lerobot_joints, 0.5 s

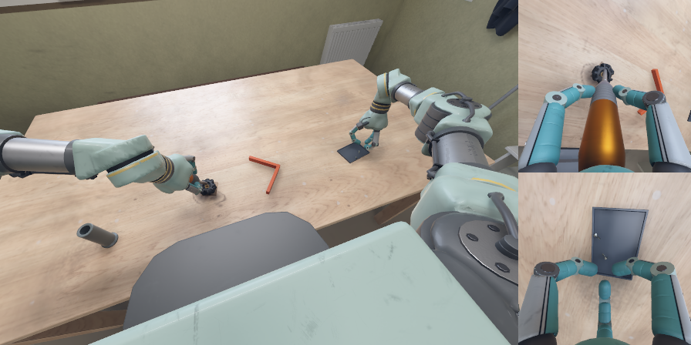R joints 73 58 -86 42 -123 108 144, 452 -609 797, -21 6 -98, 94 -27 -22, 24, tips 0 -20 132, 17 10 133, -17 10 133. L joints 98 31 -107 134 -145 84 50, 434 67 906, 39 -19 -90, 73 -54 43, 29, tips 0 22 146, 20 -13 145, -19 -10 145. Torso joints 331. Base. Camera 94 -26 1355, 54 -19 -82, -33 -94 0
{"right_j1.pos": 73.0, "right_j2.pos": 58.3, "right_j3.pos": -85.6, "right_j4.pos": 41.5, "right_j5.pos": -123.4, "right_j6.pos": 108.2, "right_j7.pos": 144.1, "right_grip.pos": 17, "right_thumb_x.pos": 0.0, "right_thumb_y.pos": -19.8, "right_thumb_z.pos": 132.4, "right_index_x.pos": 17.3, "right_index_y.pos": 10.1, "right_index_z.pos": 132.7, "right_middle_x.pos": -16.9, "right_middle_y.pos": 10.0, "right_middle_z.pos": 132.5, "left_j1.pos": 98.0, "left_j2.pos": 31.3, "left_j3.pos": -107.5, "left_j4.pos": 134.0, "left_j5.pos": -145.2, "left_j6.pos": 84.3, "left_j7.pos": 49.9, "left_grip.pos": 20, "left_thumb_x.pos": 0.0, "left_thumb_y.pos": 21.8, "left_thumb_z.pos": 146.0, "left_index_x.pos": 19.6, "left_index_y.pos": -12.8, "left_index_z.pos": 145.5, "left_middle_x.pos": -19.4, "left_middle_y.pos": -10.4, "left_middle_z.pos": 145.3, "t1.pos": 330.6, "forward.pos": 0.0, "left.pos": 0.0, "turn_left.pos": 0.0}

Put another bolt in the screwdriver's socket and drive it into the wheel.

{"right_j1.pos": 73.0, "right_j2.pos": 58.2, "right_j3.pos": -85.7, "right_j4.pos": 41.4, "right_j5.pos": -123.4, "right_j6.pos": 108.2, "right_j7.pos": 144.1, "right_grip.pos": 17, "right_thumb_x.pos": 0.0, "right_thumb_y.pos": -20.1, "right_thumb_z.pos": 132.1, "right_index_x.pos": 17.0, "right_index_y.pos": 9.6, "right_index_z.pos": 132.1, "right_middle_x.pos": -17.0, "right_middle_y.pos": 9.6, "right_middle_z.pos": 132.1, "left_j1.pos": 98.0, "left_j2.pos": 31.1, "left_j3.pos": -107.6, "left_j4.pos": 133.5, "left_j5.pos": -144.6, "left_j6.pos": 84.4, "left_j7.pos": 49.5, "left_grip.pos": 10, "left_thumb_x.pos": 0.0, "left_thumb_y.pos": -3.0, "left_thumb_z.pos": 132.8, "left_index_x.pos": -9.3, "left_index_y.pos": 6.2, "left_index_z.pos": 124.5, "left_middle_x.pos": 8.7, "left_middle_y.pos": 4.5, "left_middle_z.pos": 127.3, "t1.pos": 330.6, "forward.pos": 0.0, "left.pos": 0.1, "turn_left.pos": 0.0}
